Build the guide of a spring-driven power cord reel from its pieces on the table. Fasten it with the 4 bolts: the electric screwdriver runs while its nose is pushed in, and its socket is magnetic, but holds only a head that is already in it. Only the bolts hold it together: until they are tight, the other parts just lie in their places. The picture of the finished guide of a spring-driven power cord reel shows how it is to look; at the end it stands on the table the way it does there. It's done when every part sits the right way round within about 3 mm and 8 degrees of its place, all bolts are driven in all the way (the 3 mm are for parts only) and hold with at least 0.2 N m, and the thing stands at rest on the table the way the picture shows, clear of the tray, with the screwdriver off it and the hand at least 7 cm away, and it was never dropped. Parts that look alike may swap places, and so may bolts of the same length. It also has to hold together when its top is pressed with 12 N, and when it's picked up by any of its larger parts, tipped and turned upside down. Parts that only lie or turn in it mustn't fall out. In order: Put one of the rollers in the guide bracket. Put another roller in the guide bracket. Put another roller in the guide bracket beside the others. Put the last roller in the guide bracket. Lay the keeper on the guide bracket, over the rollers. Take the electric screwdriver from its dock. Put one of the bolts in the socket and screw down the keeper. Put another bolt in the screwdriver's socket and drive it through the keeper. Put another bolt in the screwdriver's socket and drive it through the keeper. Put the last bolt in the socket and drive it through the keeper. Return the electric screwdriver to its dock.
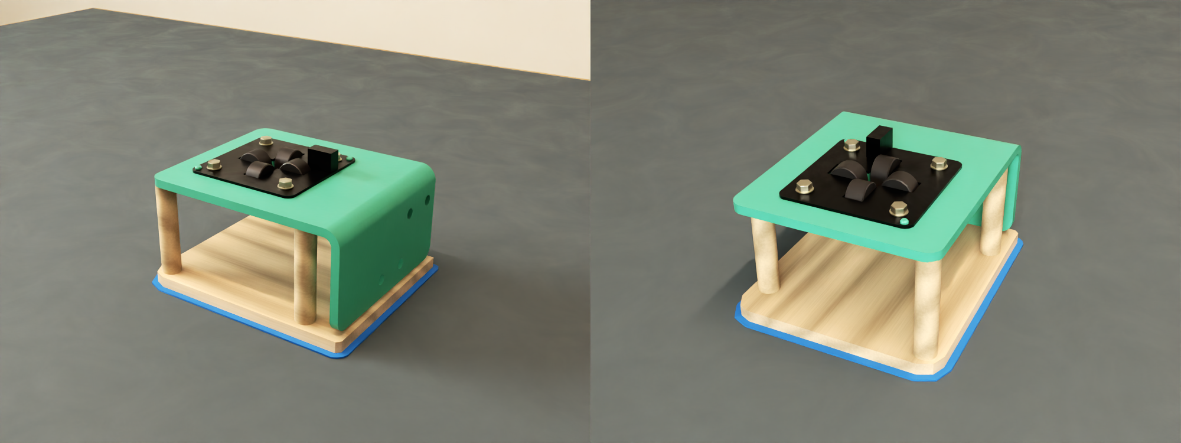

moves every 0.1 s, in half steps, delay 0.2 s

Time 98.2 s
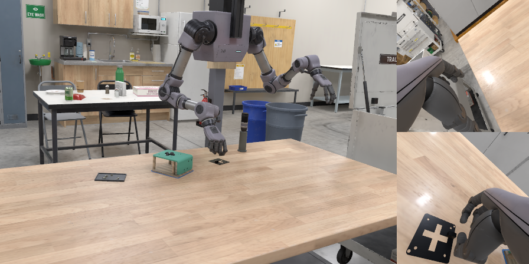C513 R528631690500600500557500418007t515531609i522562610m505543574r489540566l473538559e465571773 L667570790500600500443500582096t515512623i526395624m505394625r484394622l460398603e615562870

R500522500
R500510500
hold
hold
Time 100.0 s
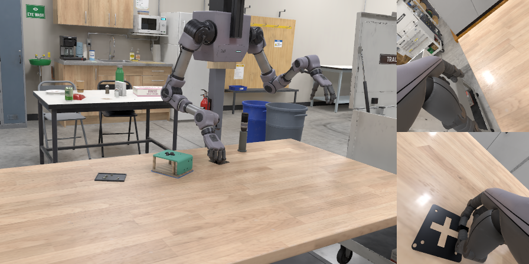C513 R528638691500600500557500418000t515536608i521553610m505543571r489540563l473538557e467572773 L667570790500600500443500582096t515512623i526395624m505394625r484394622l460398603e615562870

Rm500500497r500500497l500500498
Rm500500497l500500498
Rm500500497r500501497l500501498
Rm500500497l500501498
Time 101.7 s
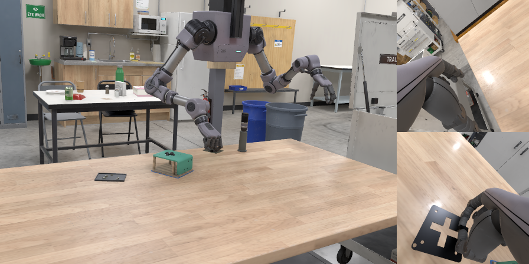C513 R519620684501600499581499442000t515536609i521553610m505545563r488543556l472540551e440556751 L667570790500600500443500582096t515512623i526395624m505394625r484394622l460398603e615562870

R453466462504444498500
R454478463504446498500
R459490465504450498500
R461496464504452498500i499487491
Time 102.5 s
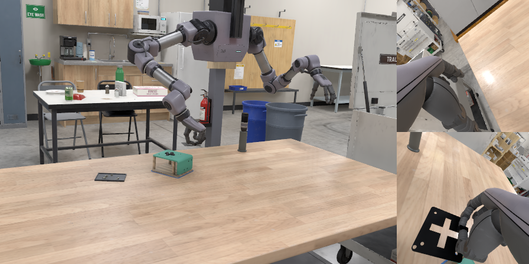C513 R500613669500600503598500520000t515537609i521553610m505545563r488543556l472540551e433521711 L667570790500600500443500582096t515512623i526395624m505394625r484394622l460398603e615562869

R447508456504434500500
R452510460505438502500
R457512466504448503500
R468514474502460504500
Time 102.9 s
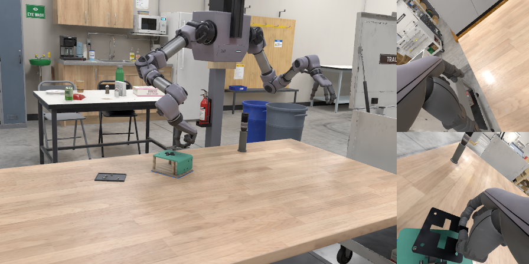C513 R489614660499600505578498562000t515537609i521553610m505545563r488543556l472540551e447538709 L667570790500600500443500582096t515512623i526395624m505394625r484394622l460398603e615562869

R481514485502476504500
R493510495
R499508498
hold
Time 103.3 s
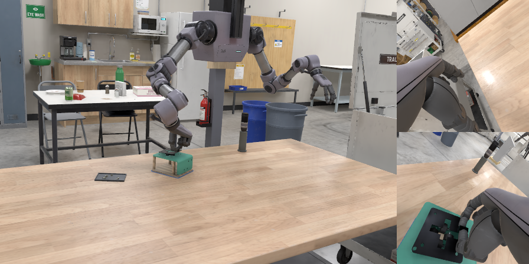C513 R484617656497600507565497576000t515537609i521553610m505545563r488543556l472540551e457544706 L667570790500600500443500582096t515512623i526395624m505394625r484394622l460398603e615562869

R500502500498498501500
hold
hold
hold
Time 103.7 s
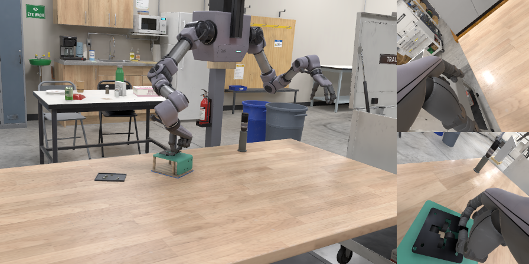C513 R484618656496600506564498577000t514537609i521553610m505545563r488543556l472540551e458544706 L667570790500600500443500582096t515512623i526395624m505394625r484394622l460398603e615562870

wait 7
R500500500502502504500
R500500500502504508500
R502502499501504511500
R502502499501502511500
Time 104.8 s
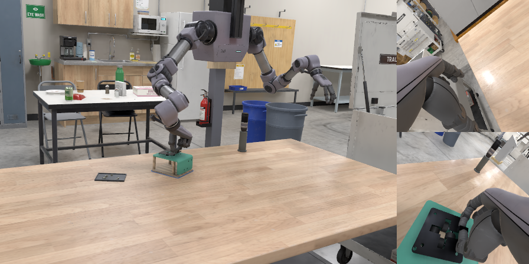C513 R484617656494600507565499576000t514537609i521553610m505545563r488543556l472540551e458544706 L667570790500600500443500582096t515512623i526395624m505394625r484394622l460398603e615562870

R501504502t504514492
R500504500
hold
R500502500
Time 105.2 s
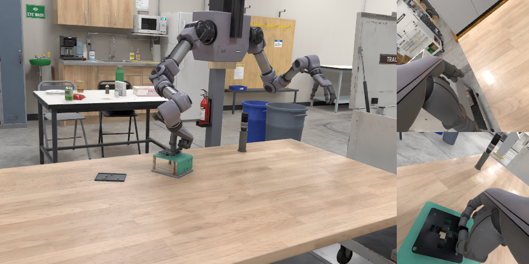C513 R484618656489599507566502575000t515537609i521553610m505545563r488543556l472540551e460546706 L667570790500600500443500582096t515512623i526395624m505394625r484394622l460398603e615562869

R500502500
R500504500
hold
R500504500
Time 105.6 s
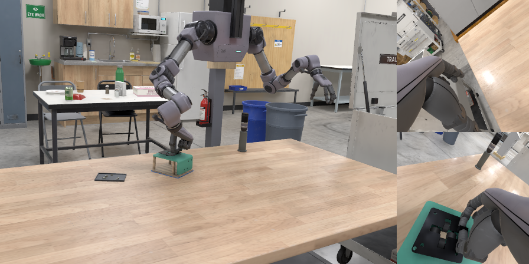C513 R484619656489599507566502575000t515537609i521553610m505545563r488543556l472540551e461546706 L667570790500600500443500582096t515512623i526395624m505394625r484394622l460398603e615562870

hold
R501504502
R502504499
R502504499
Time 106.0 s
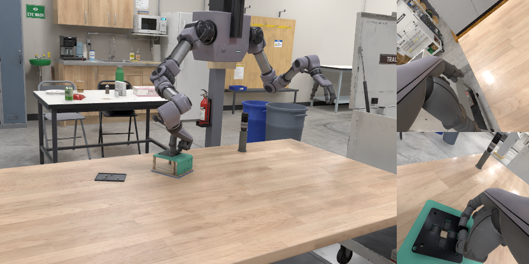C513 R484619656489599507566502575000t515537609i521553610m505545563r488543556l472540551e461546706 L667570790500600500443500582096t515512623i526395624m505394625r484394622l460398603e615562870

hold
R501502502
hold
hold
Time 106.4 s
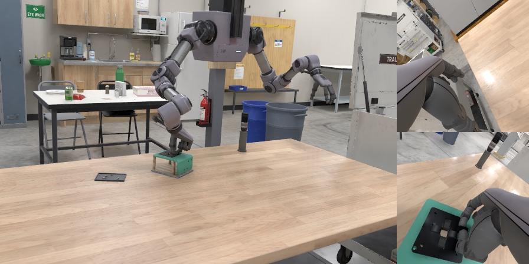C513 R484620656489599507566502575000t515537609i521553610m505545563r488543556l472540551e462547706 L667570790500600500443500582096t515512623i526395624m505394625r484394622l460398603e615562870

hold
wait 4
R500502500498500501500
R500502500496500500500
R500502500495500498500
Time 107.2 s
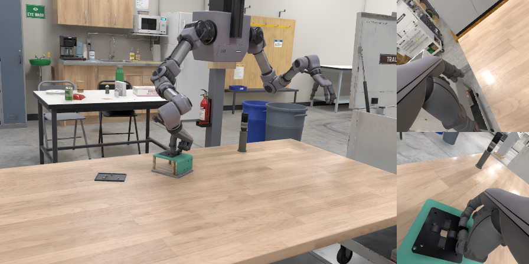C513 R484620656489599507566502575000t515537609i521553610m505545563r488543556l472540551e462547706 L667570790500600500443500582096t515512623i526395624m505394625r484394622l460398603e615562870

hold
Rt503509496i500493496r500500501
Rt500501500i500500501m500500501l500500501
R501502502t499498501i500503501m500499502r500499502l500499502
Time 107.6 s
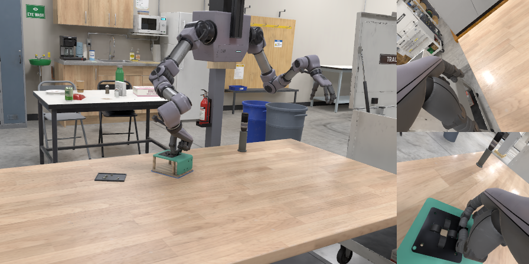C513 R484620656489599505566504575000t515538608i521552608m505545563r488543556l472540551e460546707 L667570790500600500443500582096t515512623i526395624m505394625r484394622l460398603e615562870

Rt499497501i500504501m500499503r500499502
Rt500497500i501505500
Rt500497500l500500501
Rt500496500i500505500m500500502r500499502l500500502
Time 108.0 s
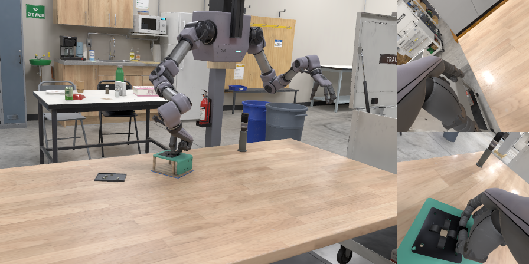C513 R484620656489599505566504575000t515535609i522555610m505544566r488542558l473539553e460546707 L667570790500600500443500582096t515512623i526395624m505394625r484394622l460398603e615562870

Rt500495500i500505500m500500505r500499504l500499504
Rt501497500m500500506r500499505l500499504
Rt501499500m500500505r500499505l500499504
R500498500m500500504r500499504
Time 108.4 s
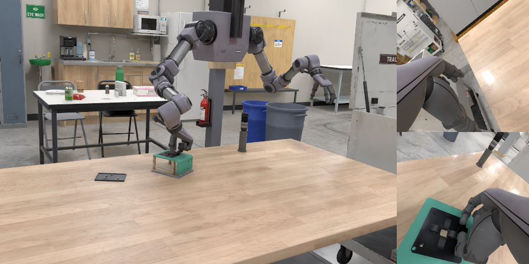C513 R484620656489599505566504575007t515531608i522561609m505543570r489541562l473538556e460546707 L667570790500600500443500582096t515512623i526395624m505394625r484394622l460398603e615562870

R498492501l500500502
R497482499
R499466498l500500501
R501452497
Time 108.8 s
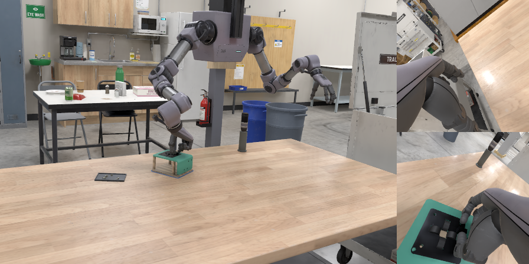C513 R484618656489599505566504575007t515531608i522562609m505543574r489540565l473538559e458545707 L667570790500600500443500582096t515512623i526395624m505394625r484394622l460398603e615562870

R500456500
R500468500
R503484501
hold
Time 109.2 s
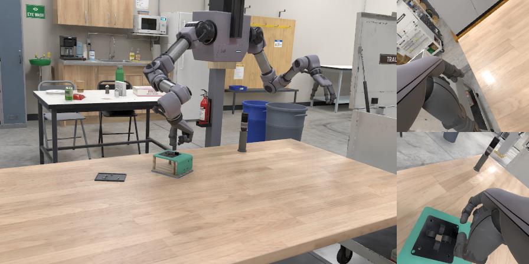C513 R484610656489599504566504575007t515531608i522562609m505543574r489540566l473538559e452540706 L667570790500600500443500582096t515512623i526395624m505394625r484394622l460398603e615562870

R500500500
hold
hold
hold
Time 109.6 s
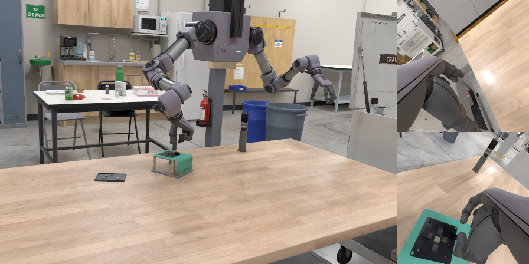C513 R484609656489599505566504575007t515531608i522562609m505543574r489540566l473538559e452539706 L667570790500600500443500582096t515512623i526395624m505394625r484394622l460398603e615562870

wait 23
Lr500502500
Lr502520501l502508504
Lr504552487l508536505
Lr505563457l512560485
Lr503543447l511555458
Lr501516459l505529454
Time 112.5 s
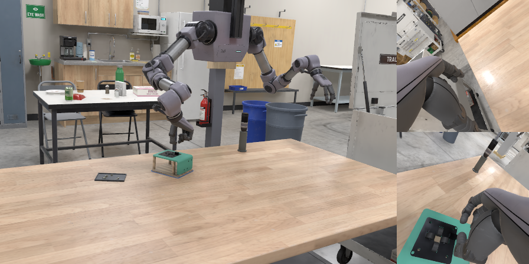C513 R484609656489599505566504575007t515531608i522562609m505543574r489540566l473538559e452539706 L667570790500600500443500582096t515512623i526395624m505394625r487431618l465421610e615562870

Ll501506472
Lr500500494l500499490
Ll500499496
Ll500499497
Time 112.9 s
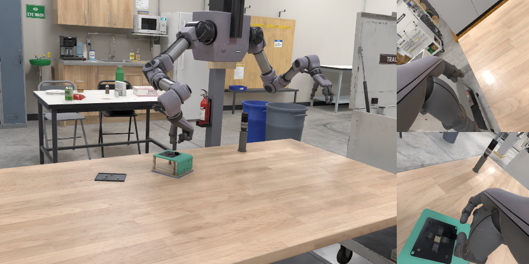C513 R484609656489599505566504575007t515531608i522562609m505543574r489540566l473538559e452539706 L667570790500600500443500582096t515512623i526395624m505394625r489460568l473463563e615562870

hold
R500500500497500495500 L499502494t500497501i500503501m500503500
R496500502493500483500 L498506479t500494501i499506501m500507500
R494498501492500481500 L494512458t500491501i499509501m500510500
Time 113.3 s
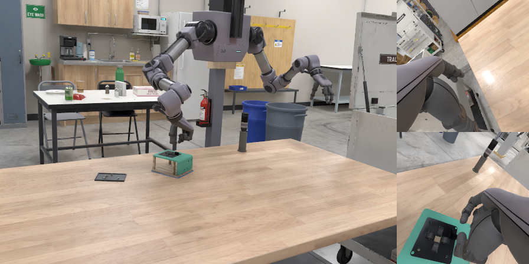C513 R485609656491599504566503575007t515531608i522562609m505543574r489540566l473538559e451539706 L667571790500600500443500582096t515512623i526395625m505394625r489460566l473462560e614563868

R495498498494500489500 L487516437t500489501i499510500m500511500
L487516432t500489500i499510500m500511500
R502500499 L488512443t500489500i499510500m500511500
L492508464t500494500i500502500m500504500
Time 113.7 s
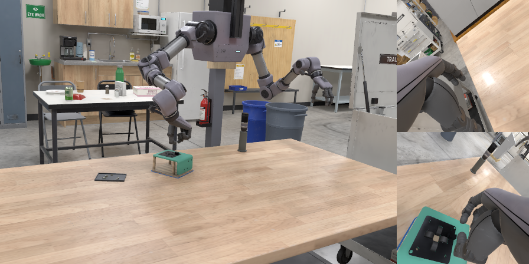C513 R484609656499600500566501575007t515531608i522562609m505543574r489540566l473538559e447535707 L665574778500600499443500582078t515500625i525407626m505407625r489460566l473462560e605572844

L496504484t501482499i499509500m500509499r500500497l500500498
Lt501470496i499515499m500515497
Lt502469495i499517499m500517497r500500497l500500497
Lt499511501i500496500m500496501r500500502l500500501
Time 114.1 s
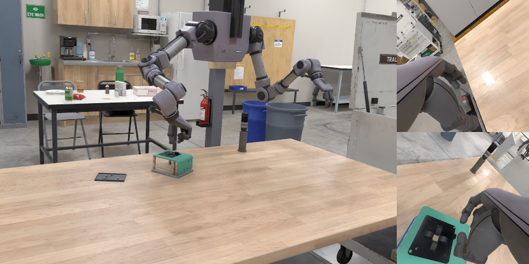C513 R484609656499600500566501575007t515531608i522562609m505543574r489540566l473538559e447535707 L664575773500600500443500582047t516481624i524419626m505419624r489460564l473462558e601573835

Ll500500502
B497498497
B490495488
B479490477
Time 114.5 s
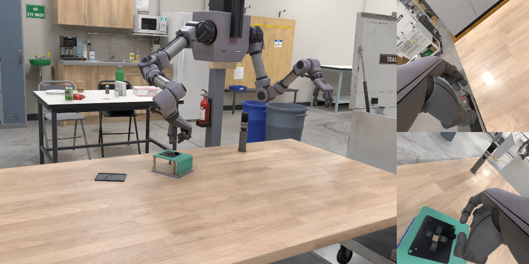C513 R484609656499600500566500575007t515531608i522562609m505543574r489540566l473538559e446535707 L664574773500600500443500582058t515489625i524416626m505416625r489460566l473462559e600573835

B468485466
B458480456
B451477447
B445475440
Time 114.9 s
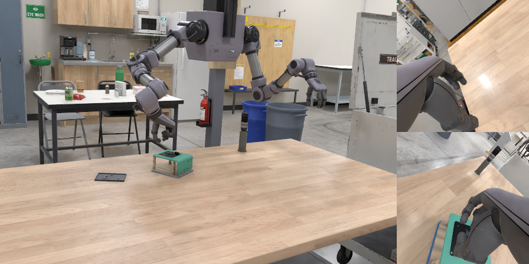C513 R457609665499600500573501568007t515531608i522562609m505543574r489540566l473538559e424535720 L647574765500600500451500587062t515492625i524415626m505415625r489460566l473462560e590573833

B441473436
B441473436
B439473434
B442474437
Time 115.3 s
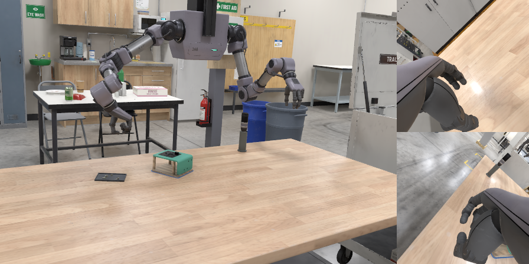C513 R406609691499600500584500554007t515531608i522562609m505543574r489540566l473538559e384535751 L612575754500600500468500595062t515492625i524415626m505415625r489460566l473462560e568573831

B447476442
B454479450
B461482458
B470486468
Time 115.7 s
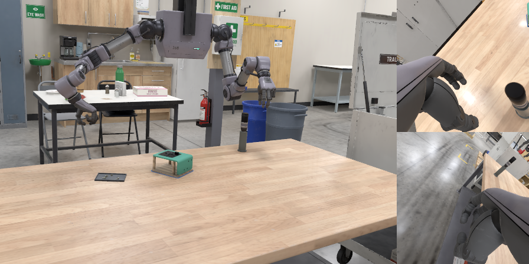C513 R363609725499600500593501538007t515531608i522562609m505543574r489540566l473538559e353535787 L577575751500600500485500599062t515492625i524415626m505415625r489460566l473462560e548573834

B481491479
B491495489
hold
hold
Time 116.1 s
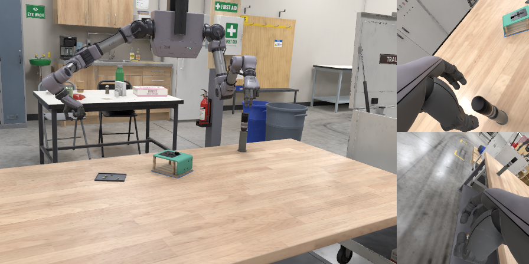C513 R348609740499600500595500531007t515531608i522562609m505543574r489540566l473538559e342535803 L563575752500600500492500600062t515492625i524415626m505415625r489460566l473462560e540573836

hold
hold
hold
hold
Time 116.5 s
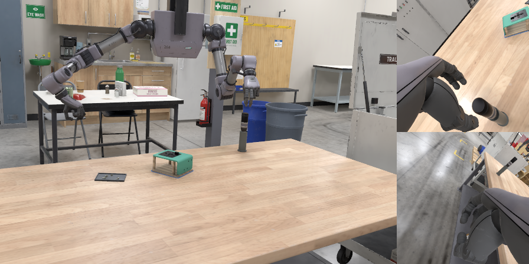C513 R349609740499600500595501531007t515531608i522562609m505543574r489540566l473538559e342535802 L564575751500600500492500600062t515492625i524415626m505415625r489460566l473462560e540573836

hold
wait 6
L500508500
L498522501
L497544499
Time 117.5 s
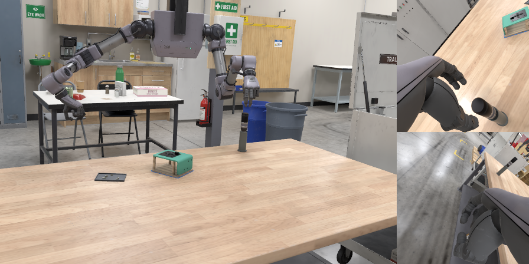C513 R349609740499600500595501531007t515531608i522562609m505543574r489540566l473538559e342535803 L564575751500600500492500600062t515492625i524415626m505415625r489460566l473462560e540573836

L497566499
L499578498
L500578500
L499572503
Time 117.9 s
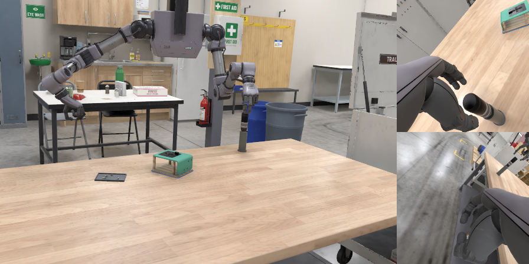C513 R349609740499600500595501531007t515531608i522562609m505543574r489540566l473538559e342535803 L563588751500600500492500600062t515492625i524415626m505415625r489460566l473462560e536575841

L499564503
L499552503
L499538503
L499526503
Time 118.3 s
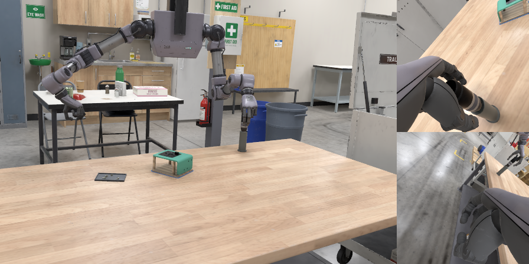C513 R349609740499600500595501531007t515531608i522562609m505543574r489540566l473538559e342535803 L563601751500600500492500600062t515492625i524415626m505415625r489460566l473462560e533576846

L499516503
L500508500
hold
hold
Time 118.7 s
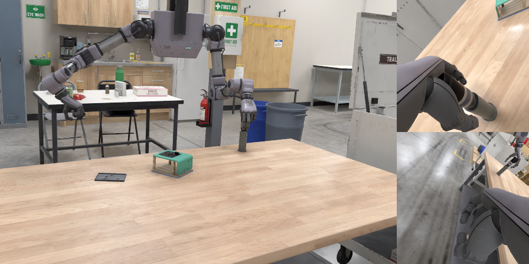C513 R349609740499600500595501531007t515531608i522562609m505543574r489540566l473538559e342535803 L563605751500600500492500600062t515492625i524415626m505415625r489460566l473462560e532576848

Li500501500m500501500
Lt500497500i500504500m500505500
hold
Li500504500m500505500
Lt500497500i500505500m500505500
Li500505500m500505500
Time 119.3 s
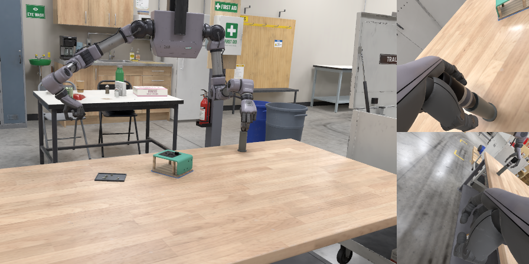C513 R349609740499600500595501531007t515531608i522562609m505543574r489540566l473538559e342535803 L563605751500600500492500600056t515490625i524418626m505419625r489460566l473462560e532576848

Lt500497500i500505500m500505500
Lt500497500i499506500m500505500
Lt500496500i499506500m500505500
Lt500496500i499506500m500505500
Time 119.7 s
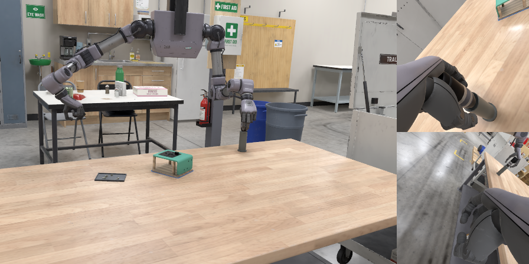C513 R349609740499600500595501531007t515531608i522562609m505543574r489540566l473538559e342535803 L563605751500600500492500600048t515487625i523424626m505425625r489460566l473462560e532576848

Lt500495500i499506500m500505500
Lt500494500i499506500m500502500
Lt500494500i500501500m500499500
Lt500494499i500500499
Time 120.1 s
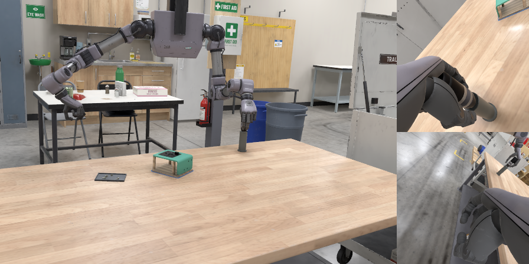C513 R349609740499600500595501531007t515531608i522562609m505543574r489540566l473538559e342535803 L563605751500600500492500600037t515482625i523430626m505430626r489460566l473462560e532576848

Lt500494499
Lt500494500
hold
Lt501491498i500506499m500506498r500500499l500500499
Lt502480493i499512497m500511496r500500497l500500497
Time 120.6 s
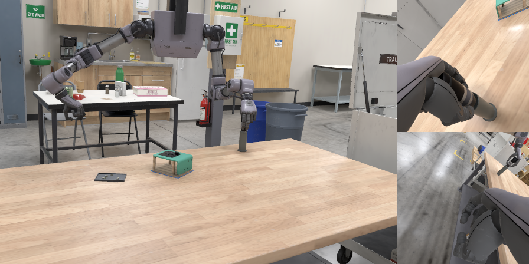C513 R349609740499600500595501531007t515531608i522562609m505543574r489540566l473538559e342535803 L563606751500600500492500600029t515473625i523430625m505430625r489460565l473462559e532576848

Lt503469488i499518495m500516494
Lr500500497
Lt503470488i499518495m500515495r500500497l500500498
Ll500500498
Lr500500497l500500498
Lr500499497l500500498
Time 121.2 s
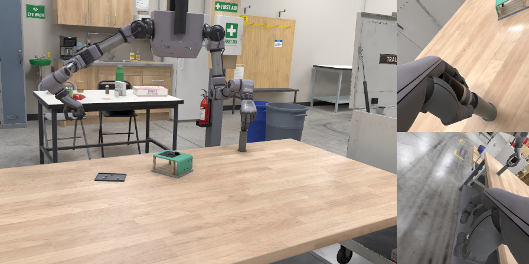C513 R349609740499600500595501531007t515531608i522562609m505543574r489540566l473538559e342535803 L563606751500600500492500600026t515472624i522431625m505432625r489460561l473462556e532576848

Ll500499498
Lr500499497l500499498
Lt504470488r500499498l500499498
Ll500499498
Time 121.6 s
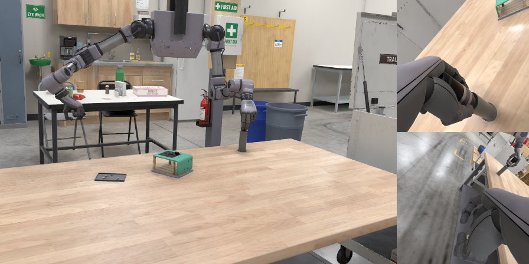C513 R349609740499600500595501531007t515531608i522562609m505543574r489540566l473538559e342535803 L563606751500600500492500600026t515472624i522431625m505432625r488459558l473462553e532576848

L500494500r500499499
L500488500r500499499l500499499
L500476500
L500462500
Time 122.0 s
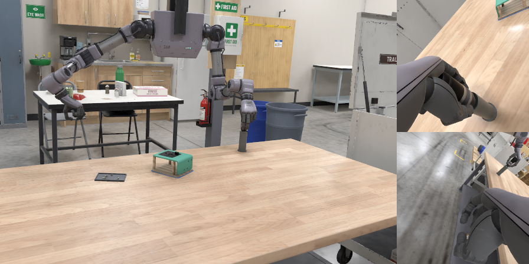C513 R349609740499600500595501531007t515531608i522562609m505543574r489540566l473538559e342535803 L563605751500600500492500600026t515472624i522431625m505432625r488458556l472461551e532576847

L501446497
L501432497
L503420496
L504416498
